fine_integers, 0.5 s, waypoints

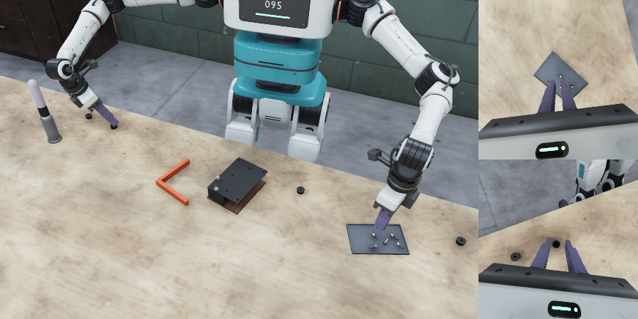R 309 -516 42, -34 25 -91, 60 80 0, 36. L 538 395 60, 0 -6 -100, -91 42 -2, 14. Base. Camera 1271 244 918, -70 -22 -68, -29 96 -1
30903,-51636,4209,-8562,-25796,-1894,3572,53820,39488,5977,16763,-26166,756,1397,0,0,0

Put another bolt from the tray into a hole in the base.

30906,-51639,4204,-8562,-25794,-1894,3572,54086,41493,4231,16755,-26571,43,1397,0,1,3
